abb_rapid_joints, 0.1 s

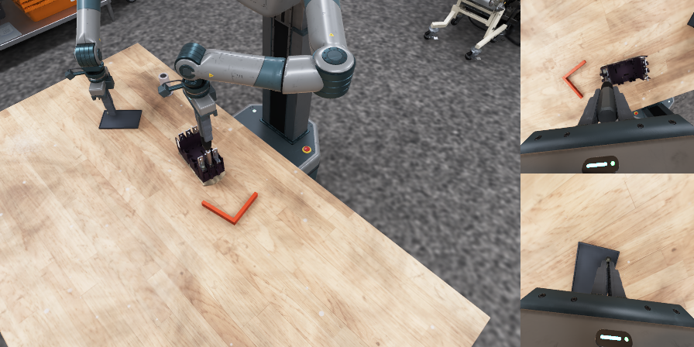R joints 77 30 -104 79 -98 68 90, 669 -201 19, 0 0 -100, -62 -79 0, 5. L joints 85 51 -86 107 87 -92 -140, 582 298 225, -1 1 -100, -26 -97 0, 29. Torso joints 751. Base. Camera 1005 968 1083, -41 -42 -81, -72 70 0
T_ROB_R: MoveAbsJ [77.0,29.8,-104.0,78.7,-98.3,67.5,90.2], vmax, fine, tool0;
T_ROB_R: g_MoveTo 4.9;
T_ROB_L: MoveAbsJ [84.5,51.5,-85.5,107.1,86.8,-91.7,-139.6], vmax, fine, tool0;
T_ROB_L: g_MoveTo 28.8;
Set_torso [751.4];
Set_base [0.0,0.0,0.0];

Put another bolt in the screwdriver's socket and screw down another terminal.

T_ROB_R: MoveAbsJ [77.0,29.8,-104.0,78.7,-98.3,67.5,90.1], vmax, fine, tool0;
T_ROB_R: g_MoveTo 0.0;
T_ROB_L: MoveAbsJ [84.1,51.4,-85.6,106.6,86.6,-91.4,-139.9], vmax, fine, tool0;
T_ROB_L: g_MoveTo 0.2;
Set_base [0.0,0.2,0.0];
